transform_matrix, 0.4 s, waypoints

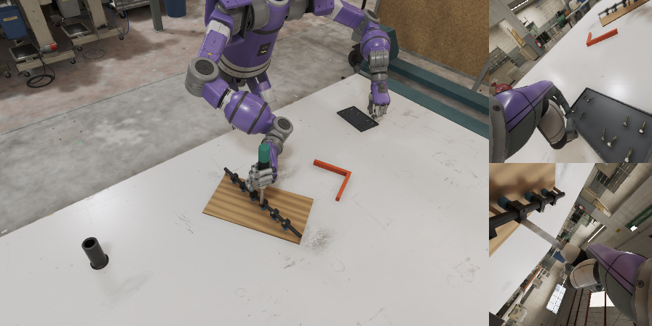R 622 -468 927, 0 -100 -4, 100 0 -2, 0, tips 35 64 103, 20 37 69, 6 36 68, -9 33 62. L 476 240 784, 2 -1 -100, -89 45 -3, 3, tips 17 -34 107, 18 -61 108, 6 -43 74, -10 -40 66. Base. Camera 1149 -800 1596, -61 39 -69, 53 85 1
right matrix: -0.019 1.000 -0.004 0.622 0.040 -0.003 -0.999 -0.468 -0.999 -0.019 -0.040 0.927; gripper: 0.000; thumb: 0.035 0.064 0.103; index: 0.020 0.037 0.069; middle: 0.006 0.036 0.068; ring: -0.009 0.033 0.062
left matrix: -0.448 -0.894 0.023 0.476 -0.894 0.448 -0.010 0.240 -0.001 -0.025 -1.000 0.784; gripper: 0.003; thumb: 0.017 -0.034 0.107; index: 0.018 -0.061 0.108; middle: 0.006 -0.043 0.074; ring: -0.010 -0.040 0.066
base: 0.000 0.000 0.000

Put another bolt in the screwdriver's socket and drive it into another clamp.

right matrix: 0.019 1.000 -0.002 0.617 0.074 -0.003 -0.997 -0.473 -0.997 0.018 -0.074 0.922; thumb: 0.034 0.064 0.102; index: 0.022 0.046 0.057; middle: 0.006 0.043 0.058; ring: -0.010 0.043 0.054
left matrix: -0.436 -0.900 0.023 0.475 -0.900 0.436 -0.010 0.236 -0.001 -0.025 -1.000 0.780
